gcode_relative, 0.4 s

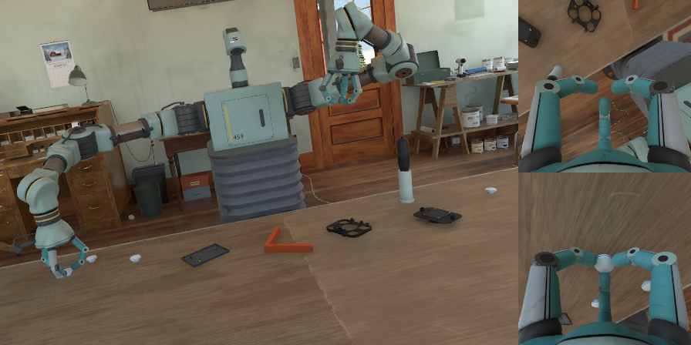R 475 -583 793, 0 4 -100, -100 0 0, 25, tips 0 -21 132, 18 11 131, -18 10 131. L 361 254 1103, -5 -20 -98, 6 -98 20, 22, tips 0 19 132, 17 -10 133, -17 -9 132. Base. Camera 1571 -132 1247, -97 9 -24, 13 98 -15

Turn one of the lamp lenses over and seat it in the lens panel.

T1 G91 G1 X2.4 Y84.4 Z15.2 A10.8 B0.0 C0.0 S10.8
T2 G91 G1 X2.7 Y-26.0 Z4.3 A-21.6 B6.3 C4.7 S22.8
